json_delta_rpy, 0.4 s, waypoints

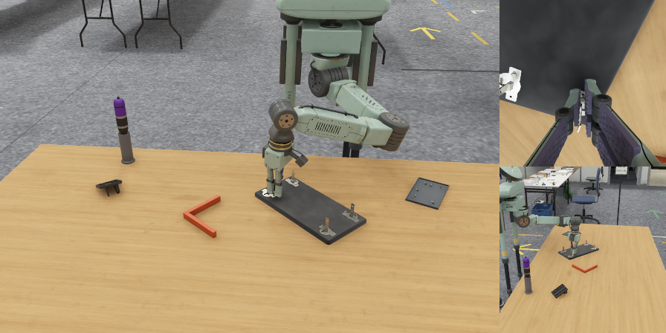R 671 -161 42, -6 -6 -100, 90 -43 -2, 5. Base. Camera 1841 -113 788, -86 -9 -50, -10 99 -1

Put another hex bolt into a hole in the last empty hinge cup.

{"arm": {"position": {"x": 0.4, "y": -0.3, "z": -2.0}, "rotation": {"roll": 0.1, "pitch": -0.1, "yaw": 0.1}, "grip": 0.00}, "base": {"forward": 0.0, "left": -0.1, "turn_left": 0.0}}
